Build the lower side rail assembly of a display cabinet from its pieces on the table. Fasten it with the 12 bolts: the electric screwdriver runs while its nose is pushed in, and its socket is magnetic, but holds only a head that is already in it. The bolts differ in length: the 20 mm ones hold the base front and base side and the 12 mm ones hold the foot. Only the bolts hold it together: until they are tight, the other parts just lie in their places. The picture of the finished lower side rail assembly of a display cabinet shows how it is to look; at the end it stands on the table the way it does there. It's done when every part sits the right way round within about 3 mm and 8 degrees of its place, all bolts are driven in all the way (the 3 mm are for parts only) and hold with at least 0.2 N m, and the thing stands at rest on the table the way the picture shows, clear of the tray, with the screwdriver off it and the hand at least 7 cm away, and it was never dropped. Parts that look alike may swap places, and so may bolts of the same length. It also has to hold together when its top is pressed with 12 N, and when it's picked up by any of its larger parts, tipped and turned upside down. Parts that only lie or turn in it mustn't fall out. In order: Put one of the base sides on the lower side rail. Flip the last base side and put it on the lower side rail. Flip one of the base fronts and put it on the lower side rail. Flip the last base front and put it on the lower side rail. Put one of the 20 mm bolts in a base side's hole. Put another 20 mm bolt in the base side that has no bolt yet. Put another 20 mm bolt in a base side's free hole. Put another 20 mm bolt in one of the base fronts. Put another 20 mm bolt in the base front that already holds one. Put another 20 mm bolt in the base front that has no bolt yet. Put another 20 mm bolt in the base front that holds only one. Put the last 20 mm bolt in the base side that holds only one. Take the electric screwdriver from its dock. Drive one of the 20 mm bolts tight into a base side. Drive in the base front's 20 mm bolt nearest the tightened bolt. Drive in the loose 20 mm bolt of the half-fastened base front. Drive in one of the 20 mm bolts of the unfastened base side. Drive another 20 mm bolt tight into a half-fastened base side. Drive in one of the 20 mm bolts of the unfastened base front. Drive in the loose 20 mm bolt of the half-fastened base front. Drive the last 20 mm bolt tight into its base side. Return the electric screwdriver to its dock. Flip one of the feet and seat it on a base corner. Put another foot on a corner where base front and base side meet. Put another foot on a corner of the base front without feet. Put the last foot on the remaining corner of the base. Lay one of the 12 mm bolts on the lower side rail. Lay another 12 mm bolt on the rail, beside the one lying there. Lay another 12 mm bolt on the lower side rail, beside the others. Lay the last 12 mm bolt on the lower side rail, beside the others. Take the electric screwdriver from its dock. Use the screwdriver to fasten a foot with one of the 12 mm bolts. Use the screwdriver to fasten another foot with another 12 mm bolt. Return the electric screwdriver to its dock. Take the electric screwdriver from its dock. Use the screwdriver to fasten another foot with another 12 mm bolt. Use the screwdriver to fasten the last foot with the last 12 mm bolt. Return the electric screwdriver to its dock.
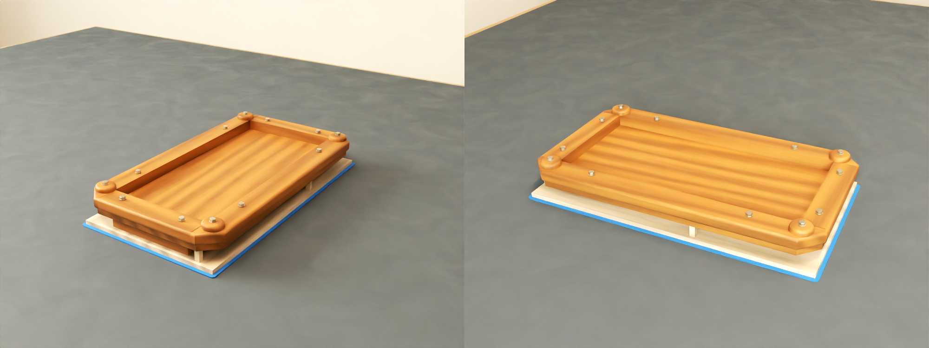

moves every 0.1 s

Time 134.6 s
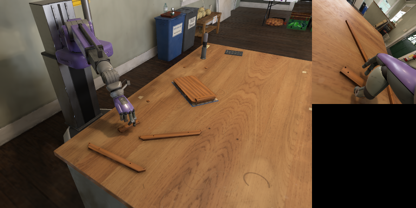C535 R465658449495600497565501424053t515507623i521590622m505561615r491532578l482532570e433604491

Rt500479499i494518496m500472473
hold
Rm501494492
Ri499501500m501497493
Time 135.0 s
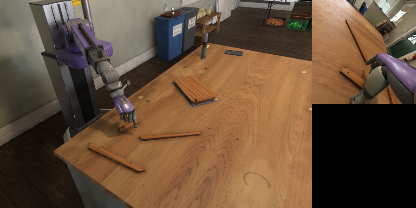C535 R465658449495600497565501424065t515491622i516603619m506538592r491532578l482532570e433604491

hold
hold
R497496499502500497500t500504500i499497501
R494490497505500493500t500505500i499495502
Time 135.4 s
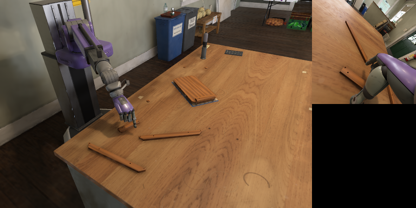C535 R464658449497600498565500424064t515491622i516603619m506537587r491532578l482532570e433604490

R489490492511500487500t500508500i499493502
R485496488517500480500t500509500i500491502
R482503485521500475500t500510500i500490502
R481508485522500474500t500511500i500491502
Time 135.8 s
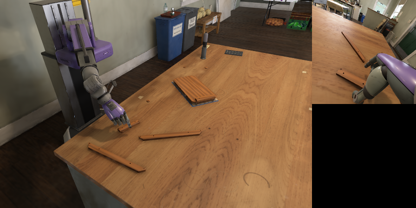C535 R459656445525594522565500424046t515503622i515591622m506537587r491532578l482532570e420605478

R483510486520501476500t500511500i500494501
R486510488516501480500t500509500i500493501
R490507492511500487500t500506500i500492501
R495503497505500494500t500505500i500491501
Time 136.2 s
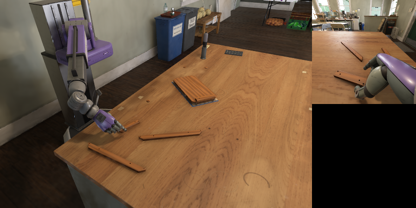C535 R455659441546579539565500424031t515514622i515582623m506537587r491532578l482532570e406616465

Rt500504500i500495500
R500499501t500505500i500499500
hold
Rt500499500
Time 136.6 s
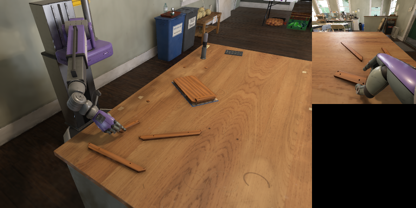C535 R455660441547579540565500424025t515518622i515579623m506537587r491532578l482532570e405617464

Rt500500499i500501500
Rt500497500i500505500
Rt501506499i501497500m500499498r500499499
Rt502518496i502483499m500498496r500499496l501499497
Rt503531490i503468495m500498496l501499496
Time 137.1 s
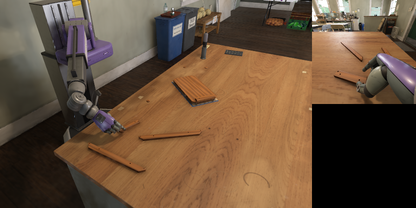C535 R455660441547579540565500424009t516529620i517570623m506535585r492531576l482532568e405617465

Rt499496501i499500500m500501501r500500501l500500501
Rm500501503
Rl500501502
Rl500501502
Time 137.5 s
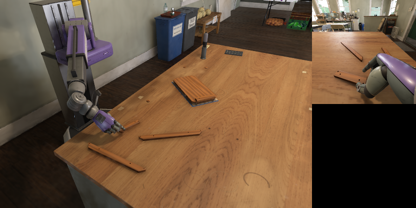C535 R455660441547579540565500424019t515521622i515574623m506536587r492531578l482532569e406617464

hold
hold
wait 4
R500502501
R500508503500501500500
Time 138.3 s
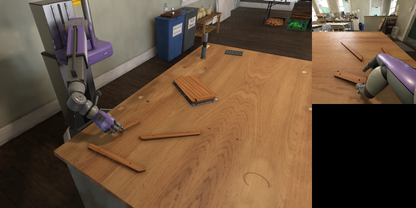C535 R455660441547579540565500424021t514520622i515575623m506536587r491531579l482532571e406617465

R500513503
R500513502
R500510501
hold
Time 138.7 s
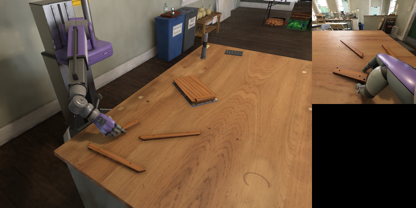C535 R455665442547579539564500423021t514520622i515575623m506536587r491531579l482532571e406621465

hold
hold
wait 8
Rt501501500i500496500
Rt500505500i500490499
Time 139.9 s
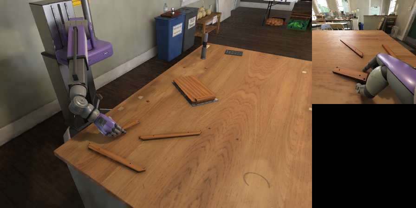C535 R455665442547579539564500423020t515520622i515574623m506536587r491531579l482532571e406621465

Rt500506500i500490499
Ri500493499
Rt500504500i500498500
Rt500504500
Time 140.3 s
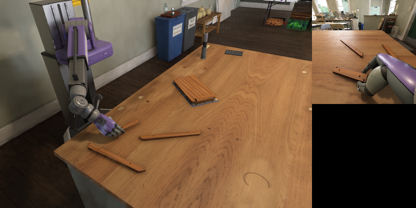C535 R455665442547579539564500423010t515525622i515565622m506536587r491531579l482532571e406621465

Rt500500499i500499500
Rt500502499i500501500r500500499
Rt501506498i501495499m500499498r500499497l501500498
Rt501509498i501493499m500498496r500499496l501499496
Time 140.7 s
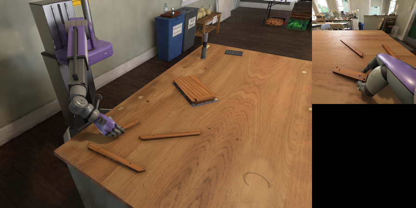C535 R455665442547579539564500423009t515527621i515565623m506536587r492531578l482532570e406621465

Rm500498496r500499496l502499496
Rm500498496r500499496l502499496
Rt500508498i501492498m500498496r500499496l501499496
Ri501493499m500498496r500499496l501499496
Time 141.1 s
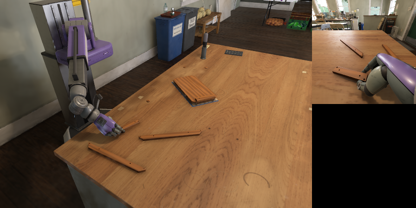C535 R455665442547579539564500423006t515528621i515564623m506533581r492530573l483531564e406621465

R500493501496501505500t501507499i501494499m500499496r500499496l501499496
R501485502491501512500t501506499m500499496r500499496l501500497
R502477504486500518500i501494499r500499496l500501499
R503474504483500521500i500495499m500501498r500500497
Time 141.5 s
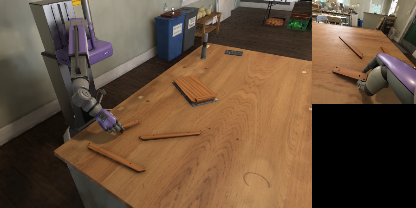C535 R455661442536589530563500423005t515528622i516564623m506532577r492529569l484530560e410613470

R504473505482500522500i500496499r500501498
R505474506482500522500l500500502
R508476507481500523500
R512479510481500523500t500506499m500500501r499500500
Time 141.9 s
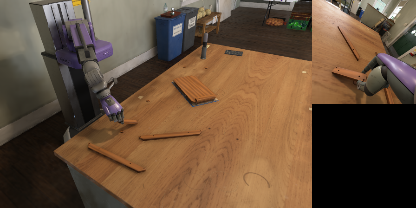C535 R456651443506600505563501423006t515528622i515564623m506533576r492529568l483531561e423598483

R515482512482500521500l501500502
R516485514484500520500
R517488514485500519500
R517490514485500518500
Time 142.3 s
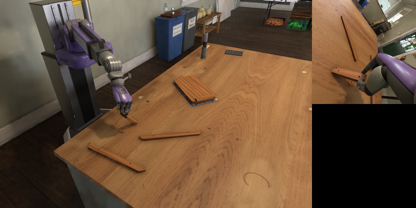C535 R462645448478596482563500422006t515528622i515564623m506533577r491529569l483531562e439594497

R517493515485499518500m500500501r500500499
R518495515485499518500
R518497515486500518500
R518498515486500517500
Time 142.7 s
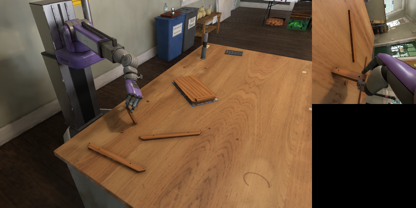C535 R467642452458584465564500423006t515528622i515564623m506533577r492529570l483531562e453596509

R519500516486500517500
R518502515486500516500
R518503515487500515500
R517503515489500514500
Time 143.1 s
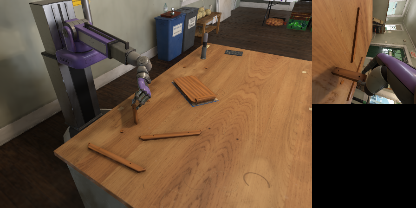C535 R475642459439561449564499423006t515528622i515564623m506533577r492529570l483531562e467604520

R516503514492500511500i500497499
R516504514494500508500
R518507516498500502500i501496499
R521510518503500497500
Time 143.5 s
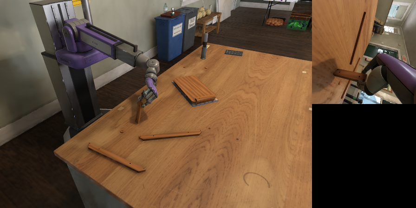C535 R482644465433549444564500423005t515529622i515565622m506533578r492529570l483531562e476611527

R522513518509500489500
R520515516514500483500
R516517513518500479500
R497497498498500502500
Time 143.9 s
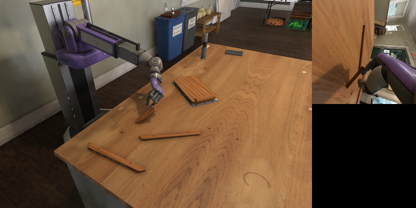C535 R491650471442566452564500423000t515533621i516561622m506533578r492529570l483531562e478608528

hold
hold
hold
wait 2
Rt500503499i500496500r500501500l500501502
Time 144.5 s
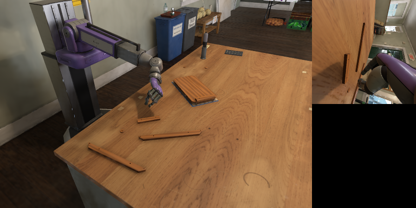C535 R489648470439561449564500423000t515534621i516561622m506533578r492529570l483531562e479610529

Rt501510496i501490498m500500499r500500498l501500501
R499498500r500500498
R499496500t500500499i500501500m500501503r500500501l500500502
R499494500t499494503i499507502m500502508r499501506l500500505
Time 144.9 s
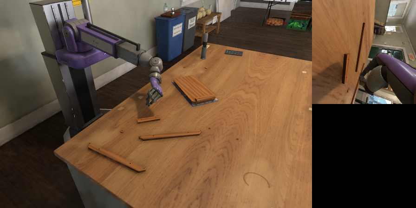C535 R489647470439561449564500423000t516540618i517554620m506533577r492530570l483531562e479609529

R499491500t499488504i498513502m500503509r499502507l499502508
R499490500t499487503i498513502r500502506
Rt500487501i499513501r500501503
Rt500490500i500509500
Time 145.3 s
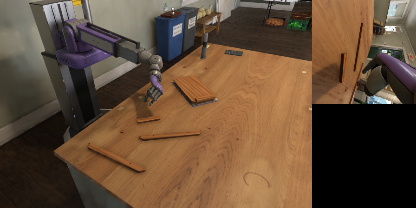C535 R489644470439561449564500423011t515526622i515569623m506536586r491532578l482532570e479607529

Ri500506500
hold
hold
hold
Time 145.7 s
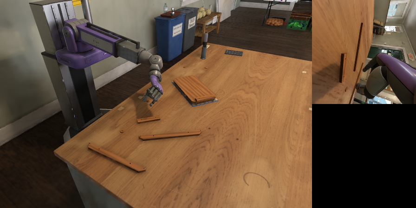C535 R489645470439561449564500423020t515521622i515575623m507536586r491532578l482532570e479607529

R493498495504500495500
R486497490510500488500
R479497484515500482500
R476497481518500478500
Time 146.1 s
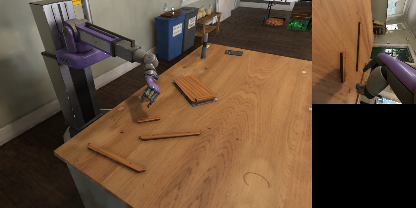C535 R485645467448574457564500423020t515520622i515575623m507536586r491532578l482532570e471601523

R474497479520500476500
R473497478520500475500
R473497478520500475500
R472498478520500475500
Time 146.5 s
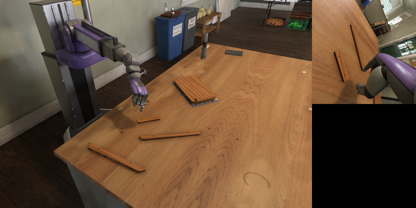C535 R476644459477596482563500423020t515520622i515575623m507536586r491532578l482532570e450593506

R472499478520500475500
R472501478520500475500
R472507478521500475500
R473516478521500475500
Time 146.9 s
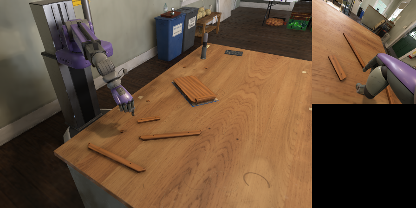C535 R466645451512599510563500423020t515520622i515575623m507536586r491532578l482532570e428594488

R473527479520499476500
R475536480518500477500
R479535484515500481500
R484529488513500485500
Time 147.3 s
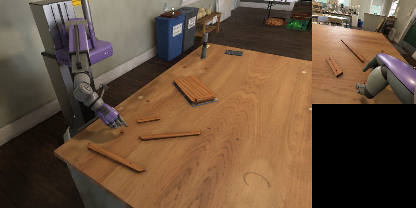C535 R457658443541585534564500423020t515520622i515575623m507536586r491532578l482532570e409612470

R491517494508500491500
R496507498
hold
hold
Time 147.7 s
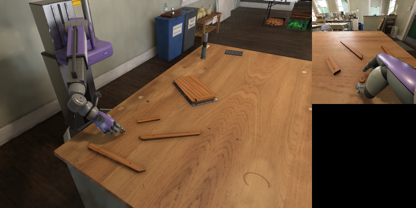C535 R454662442548579539564500423020t515520622i515575623m507536586r491532578l482532570e405619466

hold
R500500500
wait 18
R500501500
R500505500
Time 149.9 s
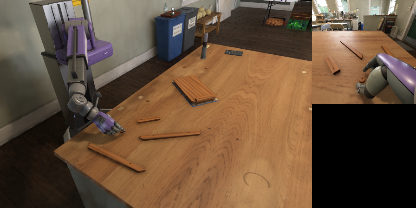C535 R455662442547579539564500423020t515520622i515575623m507536586r491532578l482532570e405619465

R501508500
R500508500
R500505500
hold
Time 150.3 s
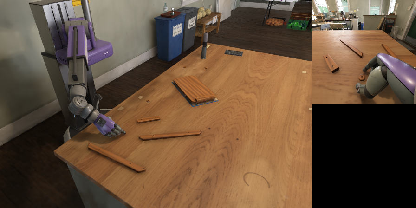C535 R455665442547579539564500423020t515520622i515575623m507536586r491532578l482532570e405622465

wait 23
Rt500502500i500497500
Rt500505500i500494500
Ri500494500
Rt500504500i500493499
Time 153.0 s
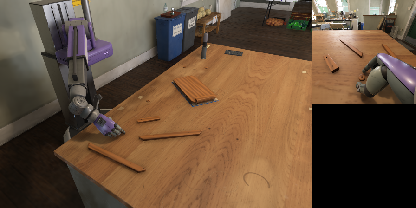C535 R455665442547579539564500423014t515524622i515570623m507536586r491532578l482532570e405622465

Rt500504500i501493499
hold
Rt500504500i500500501
Rt500504500
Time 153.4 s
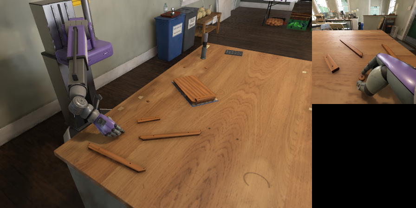C535 R455665442547579539564500423007t515528622i516564622m507536586r491532578l482532570e405622465

Rt500504500i499500500
Rt500504500i500497499
Rt500504500i501496499
Rt500504500i500499500
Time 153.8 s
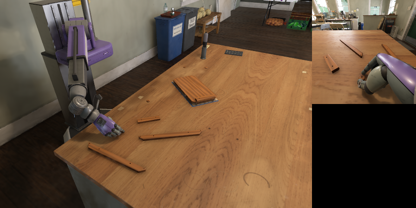C535 R455665442547579539564500423002t515533622i516563622m507536586r491532578l482532570e405622465

Rt500504500i500503501
Rt500504500i500503501
Rt500504500i500499500
Rt499504500i500496499
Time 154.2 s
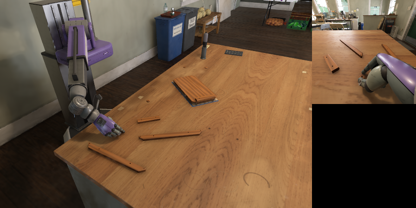C535 R455665442547579539564500423000t515537622i516565623m507536586r491532578l482532570e405622465

Rt499502500i500495499
Rt500501499i500499500
Rt501505497i501496499m500499498r500499498l501500499
Rt501507497i501495499m500498496r500499496l501499496
Rm500498496l502499496
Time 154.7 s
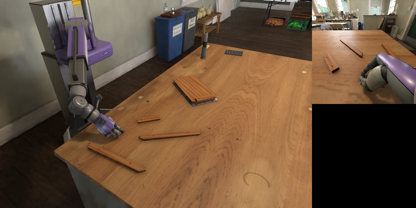C535 R455665442547579539564500423000t516540621i516559622m506536585r491531577l482532568e405621465

Rt500505498i500496499m500498496r500499496l502499496
Rm500498496r500499496l501500496
Rm500498496r500499496l501499496
R501495501496499505500t500504499i501497500m500499496r500499496l501499496
